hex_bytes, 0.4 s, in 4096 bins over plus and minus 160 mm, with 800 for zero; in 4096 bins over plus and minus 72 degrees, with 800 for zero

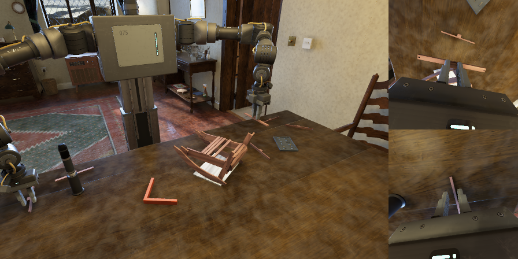R -651 624 616, 0 100 1, -87 0 -49, 22. L 293 443 969, 0 100 0, 46 0 -89, 17. Base. Camera 657, -1 47 88, 100 2 0

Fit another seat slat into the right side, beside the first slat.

800800800800800800CD14199D978E807807A94FFF800800800
